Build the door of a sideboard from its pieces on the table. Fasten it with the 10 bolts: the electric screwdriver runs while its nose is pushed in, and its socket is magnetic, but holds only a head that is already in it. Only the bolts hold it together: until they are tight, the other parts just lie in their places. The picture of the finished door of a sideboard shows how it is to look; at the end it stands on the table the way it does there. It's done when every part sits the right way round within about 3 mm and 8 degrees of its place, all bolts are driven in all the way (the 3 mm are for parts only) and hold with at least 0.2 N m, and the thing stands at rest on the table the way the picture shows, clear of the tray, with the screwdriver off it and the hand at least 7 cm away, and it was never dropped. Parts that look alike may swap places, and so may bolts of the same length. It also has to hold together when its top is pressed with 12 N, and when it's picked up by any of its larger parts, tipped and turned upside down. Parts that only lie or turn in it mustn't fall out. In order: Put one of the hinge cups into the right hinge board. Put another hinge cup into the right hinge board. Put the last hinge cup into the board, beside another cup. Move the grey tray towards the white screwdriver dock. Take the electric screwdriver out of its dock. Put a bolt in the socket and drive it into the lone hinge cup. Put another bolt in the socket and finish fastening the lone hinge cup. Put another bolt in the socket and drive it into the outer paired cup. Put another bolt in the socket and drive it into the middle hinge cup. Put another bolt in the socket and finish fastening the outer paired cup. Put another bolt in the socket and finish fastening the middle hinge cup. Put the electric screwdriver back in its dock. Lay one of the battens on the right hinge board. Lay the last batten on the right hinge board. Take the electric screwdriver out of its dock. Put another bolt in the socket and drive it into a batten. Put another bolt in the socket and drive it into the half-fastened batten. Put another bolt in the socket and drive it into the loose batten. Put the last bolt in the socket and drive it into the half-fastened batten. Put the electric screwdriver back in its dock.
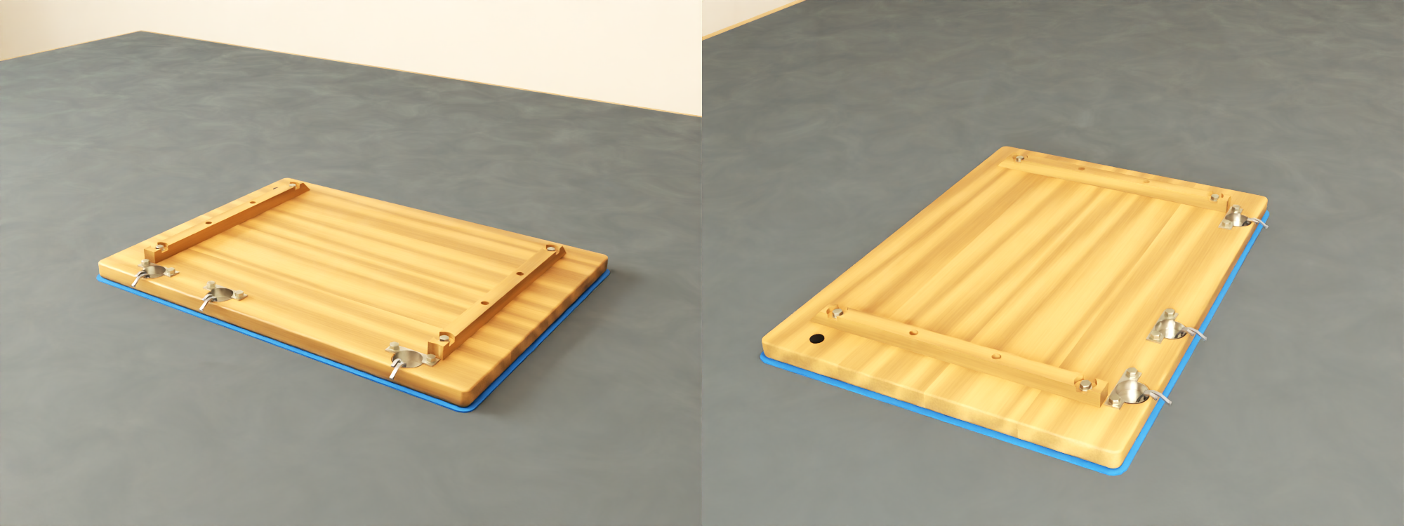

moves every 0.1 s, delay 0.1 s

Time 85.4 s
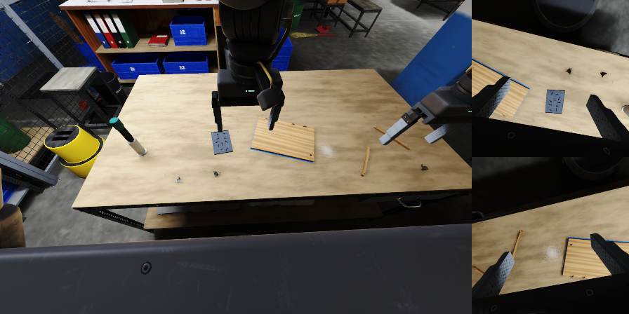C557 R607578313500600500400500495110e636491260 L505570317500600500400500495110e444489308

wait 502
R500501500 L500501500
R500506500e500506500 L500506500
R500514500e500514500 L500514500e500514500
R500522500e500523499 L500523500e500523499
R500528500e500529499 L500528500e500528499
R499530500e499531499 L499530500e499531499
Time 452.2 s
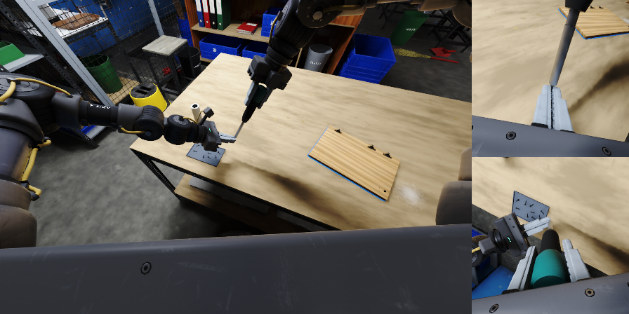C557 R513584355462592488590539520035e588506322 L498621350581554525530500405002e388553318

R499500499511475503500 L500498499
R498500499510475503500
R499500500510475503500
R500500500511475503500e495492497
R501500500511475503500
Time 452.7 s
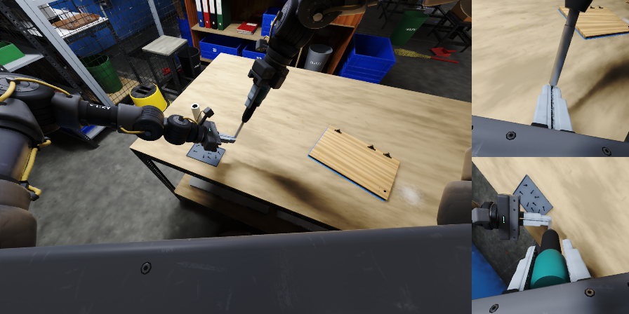C557 R512584355462592488569536563035e587503321 L498621350581554525530500405002e388553318

R500500499511475503500
R500499499511475503500
R499499499511475503500
R499499500510475503500
R500499500510475503500
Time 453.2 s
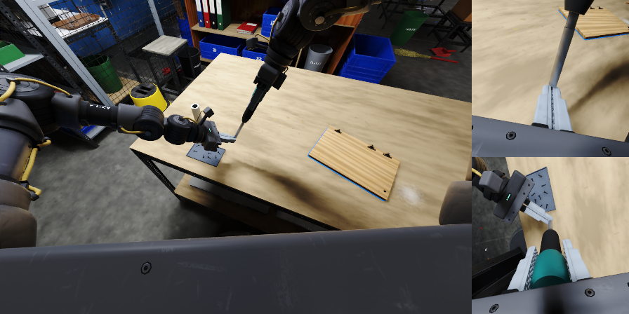C557 R512584355462592488528523593035e585500319 L498621350581553525530500405001e388553318

R500499500509479503500
hold
hold
R500499500500500500500
hold
hold
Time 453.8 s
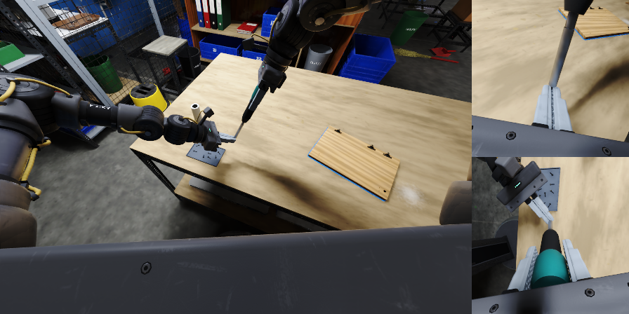C557 R512584355462592488509517598035e585499319 L498621350581553525530500405001e388553318

hold
hold
hold
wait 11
L500500500500500500514
L500500500500500500509
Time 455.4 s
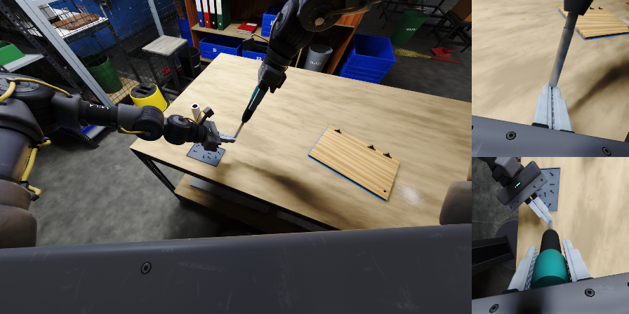C557 R512584355462592488510517598035e585499319 L498621350581553525530500405001e388553318

hold
hold
hold
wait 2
R501498500 L499499499
R501496500 L497498498
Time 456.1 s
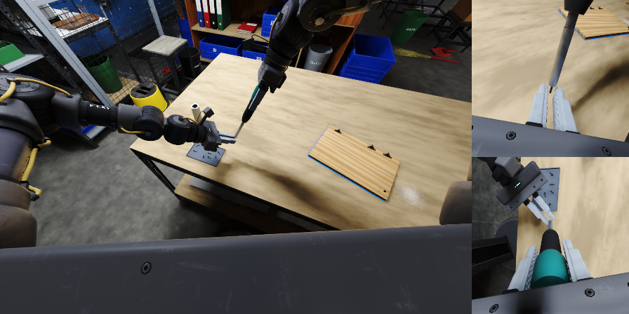C557 R512584355462592488510517598035e585499319 L498621350581553525530500405009e388553318

R502494500 L495496498
R503491500 L493495497500500500503
R509490501500502499500 L491496497497498501503
R515491503499505498500e509499496 L489498498492495502503
R525494505497511497500 L486500499483488503496
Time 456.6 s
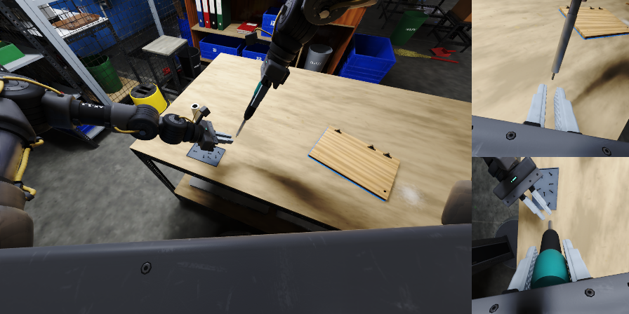C557 R516580355463592489513517598035e587497317 L494619349579555525533496406012e385551316

R534497506495516495500 L483503500475482504500
R545500508493521493500 L479505501467475505500
R551503510493525492500e524508496 L476507500462469506506e507476503
R555505511493527492500 L474508500461464507500
R556506510493528492500e526513497 L475508501463462509500
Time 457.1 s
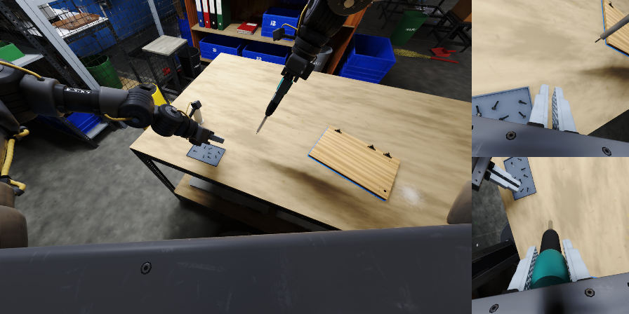C557 R535581359469595491545523586035e595498315 L484621349566572522566459437007e385544316

R557506510493528492500 L475509501465459510500
R555505509494528492500 L475509501468457511500
R555505509495529492500e519511496 L474511501471455512500e521486509
R554504510496529492500 L474511501474454512500
R555505510496529493500 L474512501477452513500
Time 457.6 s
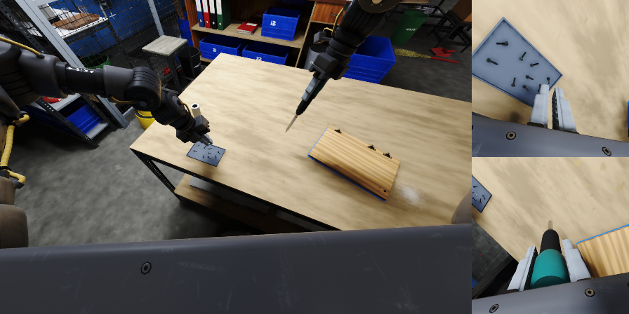C557 R565584365479598494585521547035e608505313 L470627350535593512587463532007e395534320

R555504510496529493500 L475512500480451514500e527495510
R555504510497529493500 L476513500484452515500
R556504510498529492500e507502497 L478512501487456515500
R556504510498529492500 L483512500491464512500
R555504511499529493500 L487512500494473510500
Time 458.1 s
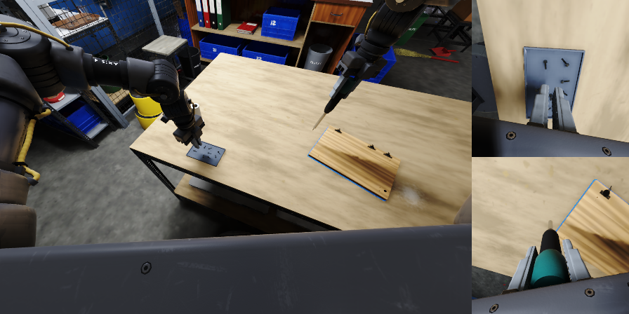C557 R593587370489599497599511499035e613507311 L459633350506600503542495591007e406534324

R554505510499529494500 L492511499497484506500
R554506509500529494500 L496508500499492503500
R549507508500526494500
R542508508501523494500
R530510506501516496500
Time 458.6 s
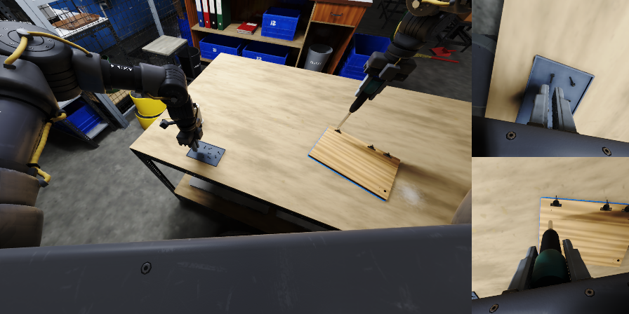C557 R616590374497600499590503457035e615512312 L456636350500600500527500596007e409537326

R520512504501510497500
R510511502500505498500
R503508501500502499500
R499505500
R499502500
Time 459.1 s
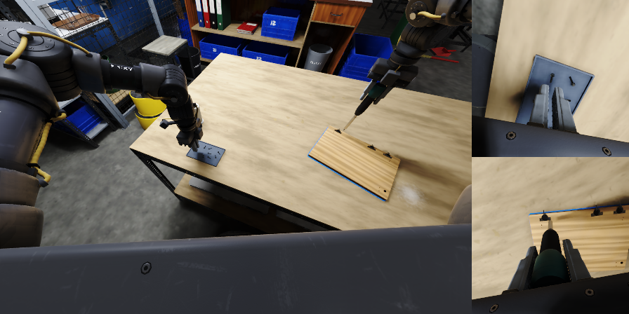C557 R624595375500600500584500445035e615517314 L457636350500600500527500596007e409537325

hold
hold
R499499499
hold
hold
hold
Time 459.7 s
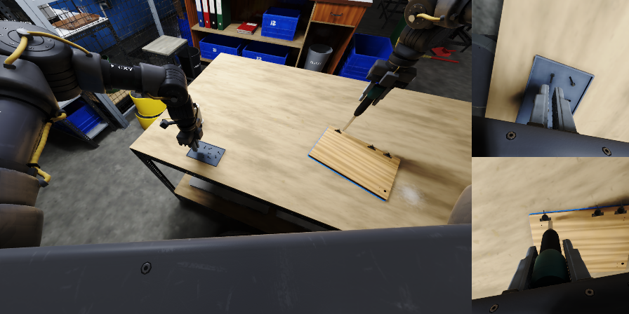C557 R624596375500600500584500446035e615517314 L457636350500600500527500596007e409537326

hold
hold
hold
hold
hold
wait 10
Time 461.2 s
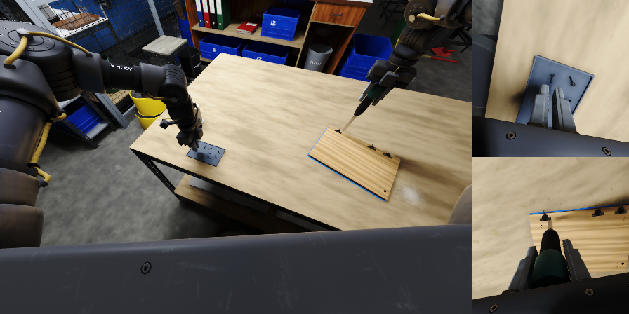C557 R624596375500600500584500446035e615517314 L457636350500600500527500596007e409537326

hold
hold
hold
hold
hold
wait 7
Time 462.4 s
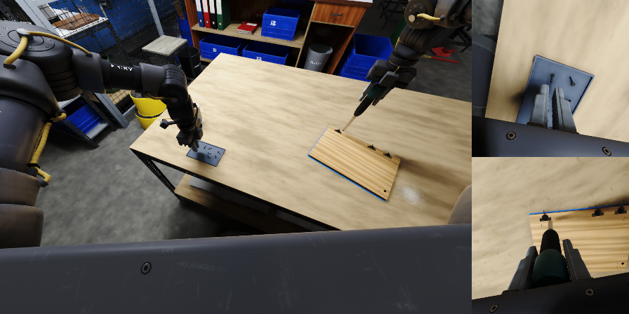C557 R624596375500600500584500446035e615517314 L457636350500600500527500596007e409537326

hold
hold
hold
hold
hold
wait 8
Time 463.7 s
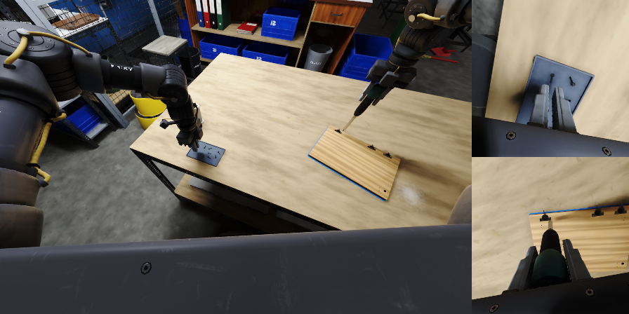C557 R624596375500600500584500446035e615517314 L457636350500600500527500596007e409537326

hold
hold
hold
hold
hold
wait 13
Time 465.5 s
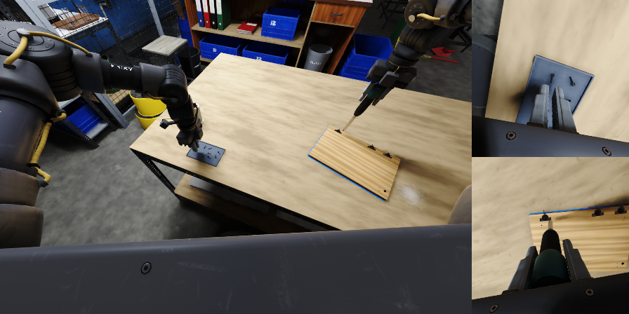C557 R624596375500600500584500446035e615517314 L457636350500600500527500596007e409537326

hold
hold
hold
hold
hold
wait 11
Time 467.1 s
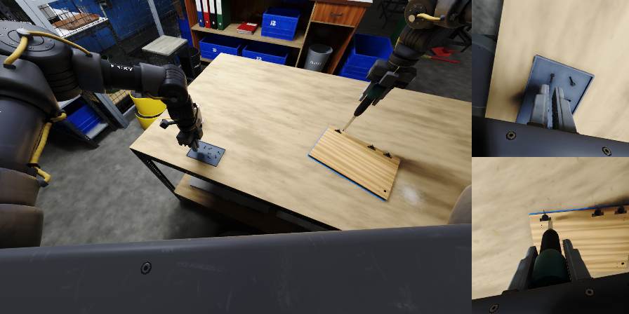C557 R624596375500600500584500446035e615517314 L457636350500600500527500596007e409537326

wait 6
R500501501 L499503500
R500504501 L499506500
R500506501 L498509500500499500500
R500507501 L498510500
R500506500 L498510500500499500500
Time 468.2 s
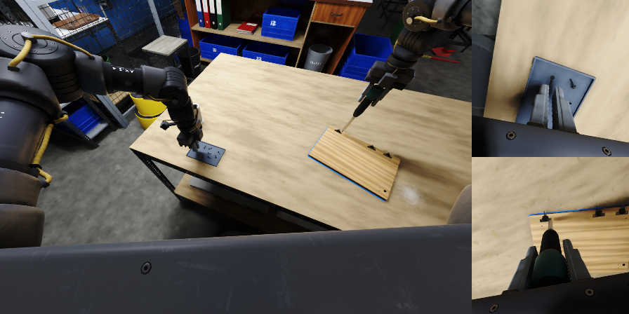C557 R624598376500600500584500446035e615519315 L456639350500600500527500596007e409539326

R500504500 L499508500
R500502500 L500507500
R500502500 L500506500
L499505500
L499503499
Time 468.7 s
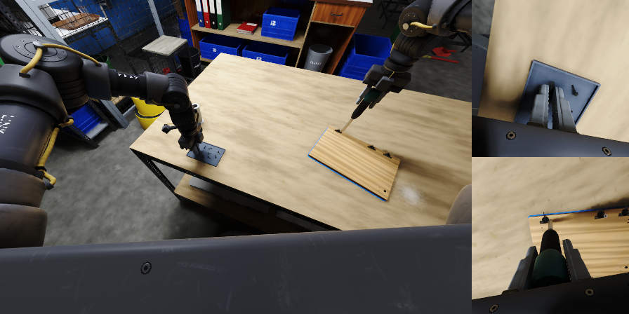C557 R624601376500600500584500446035e616520315 L456643350500600500526500597007e409542326

hold
hold
hold
hold
hold
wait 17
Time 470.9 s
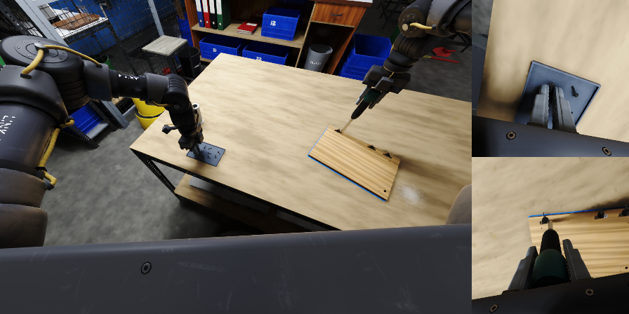C557 R624601376500600500584500446035e616520315 L456643350500600500526500597007e409542326

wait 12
L500502499499500500493
R499500499
R499501499
R500502500
R500502500
R499503500
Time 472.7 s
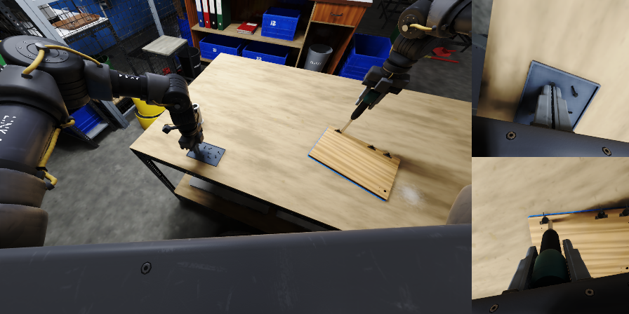C557 R624602376500600500584500445035e616521315 L456643351500600500526500597001e409542326

R499504499
R500505499
R500506500
hold
hold
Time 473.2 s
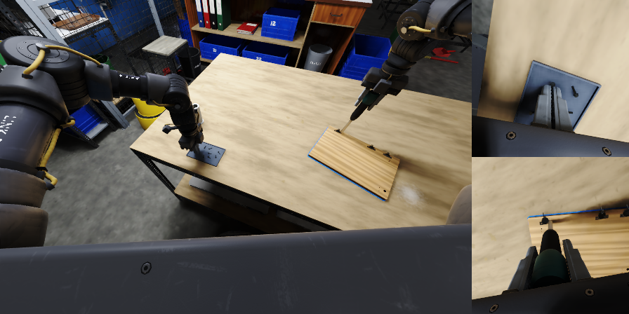C557 R624603376501600500584500446035e616521315 L456643351500600500526500597002e410542327

hold
hold
hold
hold
hold
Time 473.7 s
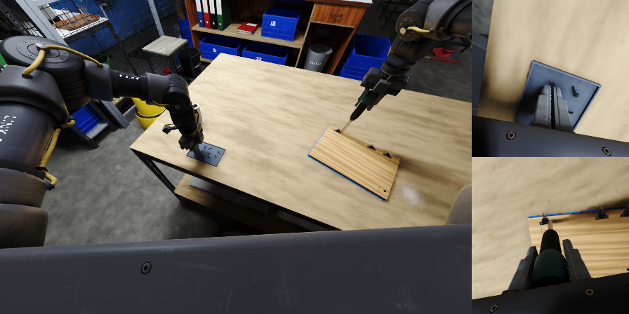C557 R624603376501600500584499446035e616521315 L456643351500600500526500597002e410542327

hold
hold
hold
hold
hold
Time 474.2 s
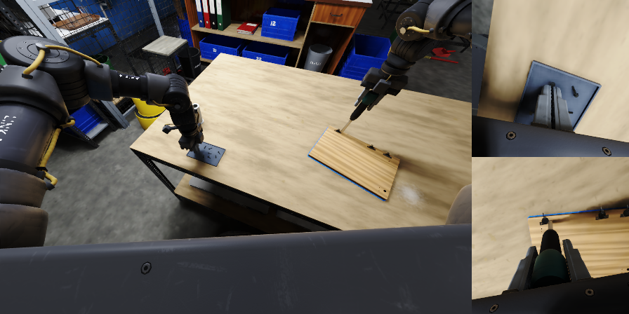C557 R624603376501600500584499446035e616521315 L456643351500600500526500597002e410542327

hold
R501504500 L499499500
L499497499
L500493500
R500505500 L502490500501501500500
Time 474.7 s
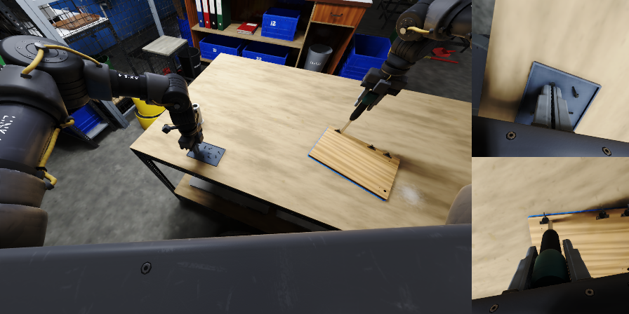C557 R624603376500600500584500446035e617522315 L456642350500600500526500597002e409541326

L504488501501506498500
L508488501503514495500
R501504500 L514488501505525491500e488489495
L520487501508535489500
R501505500 L525487501512544487500
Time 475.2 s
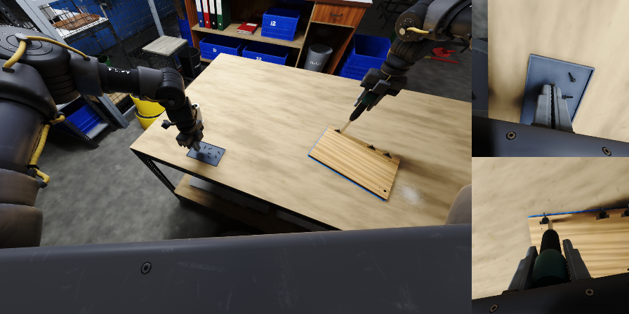C557 R624603376500600500584500446035e617522315 L459637350507600503543494590002e406538325

L528487500516549485500
L529486501520550485500e476500491
L530485501523549486500
R501505500 L530486501527548487500
L530488500530547489500
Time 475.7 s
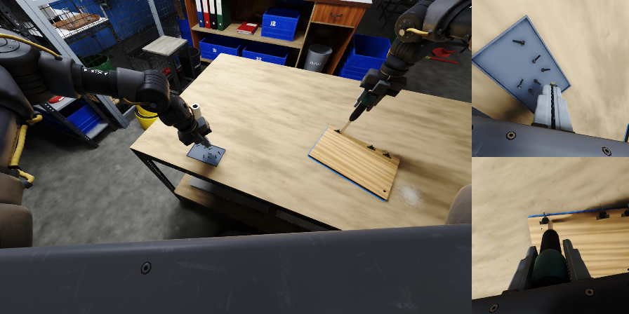C557 R624604376500600500584500446035e617522316 L473630351537592513589461525002e397537321

R501505500 L530489500533545490500e486513494
L531489500536543490500
L531490500539540491500
R501505500 L530490500540536492500
L527492500538531493500e497521499
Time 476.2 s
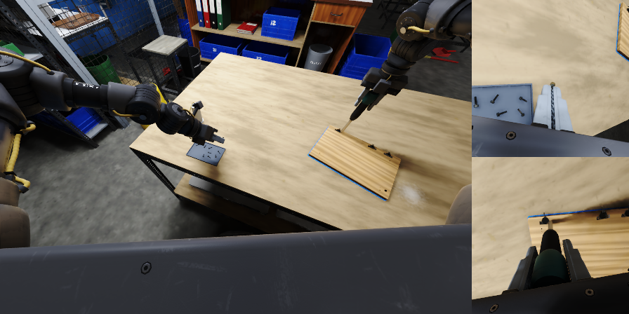C557 R624603376500600500584500446035e617522315 L489623350568570523561465429002e389545319

Re504501499 L522493500533525494500
Re504499499 L516495500524518496500
Re506496500 L510495501516510498500
Re505497500 L505499500507505499500
R501505500e506497500
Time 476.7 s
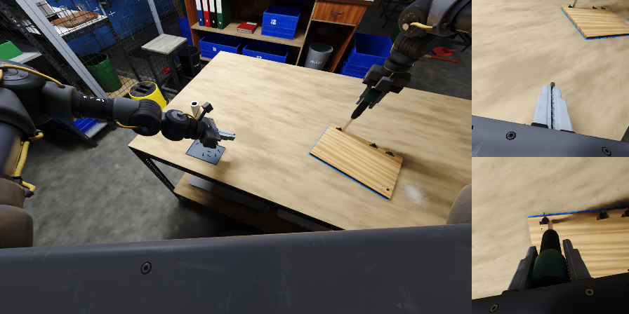C557 R624600376500600500584500446035e616520315 L497617350580554525531498405002e389547319

L500501501500500500500
hold
hold
hold
hold
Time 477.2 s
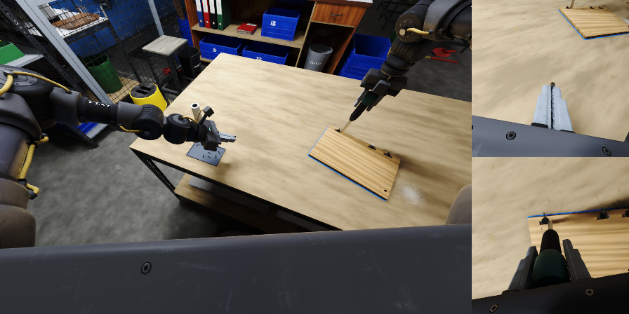C557 R624603376500600500584500446035e617522315 L498620350581553525530500405002e390550319

hold
hold
hold
hold
hold
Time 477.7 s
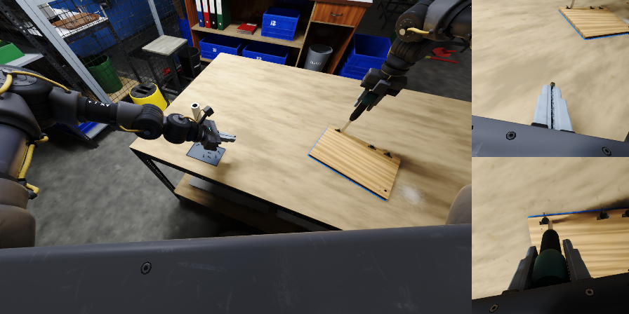C557 R624603376500600500584500446035e617522315 L498620350581553525530500405002e390550319

hold
hold
hold
hold
hold
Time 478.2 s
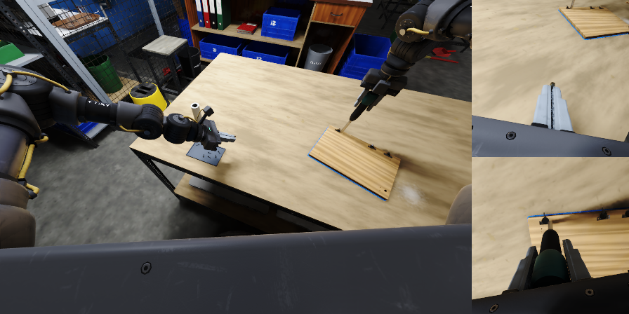C557 R624603376500600500584500446035e617522315 L498620350581553525530500405002e390550319

hold
hold
hold
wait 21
R501502500
R501500500
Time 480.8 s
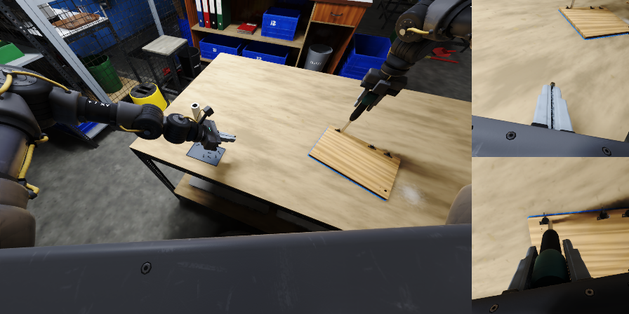C557 R624603376500600500584500446035e617522315 L498620350581553525530500405002e390550319

R501498500
R500496500
R500493500
R500490499
R496486498
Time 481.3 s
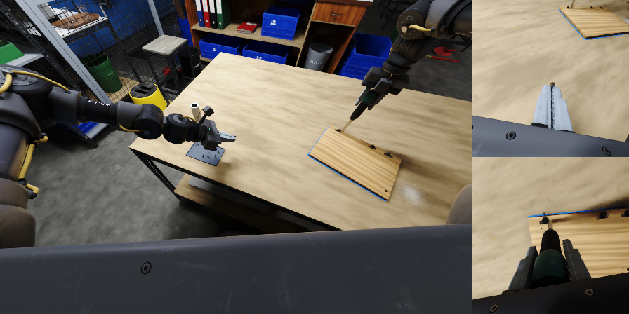C557 R624601376500600500584500446035e616520314 L497620350581554525530500405002e389550318

R490486497500498501500
R480486496500496502500
R469486494499494503500
R458485492499493504500
R449484490499491506500
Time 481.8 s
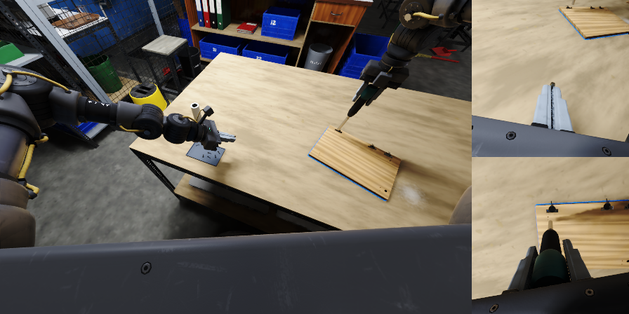C557 R615595374497600499587502451035e616516313 L497620350581554525530500405002e389550318

R444485489499490507500
R443486490498490507500
R443486490499490507500e491488502
R443485489499490506500e489483500
R442484488500490507500 Le498503499
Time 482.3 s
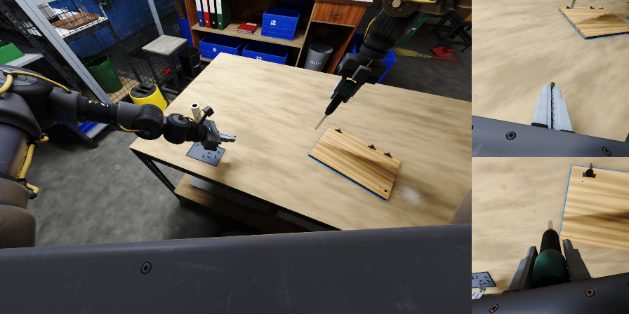C557 R584588369486599496594512467035e613510312 L497621350581554525530500405002e389550318

R443485489500490507500e487490503
R443486489499490507500
R444485490500490507500
R444486489500490507500
R444485489500490507500
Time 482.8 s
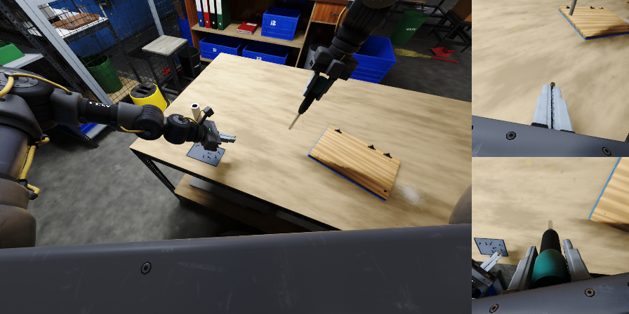C557 R559582364477597493596521482035e608507314 L498621350581554525530500405002e389551318

R444486489501490507500 L500499499
R443487489501490507500
R445487489501491507500e480497508
R446487490501491507500
R453490491501492506500
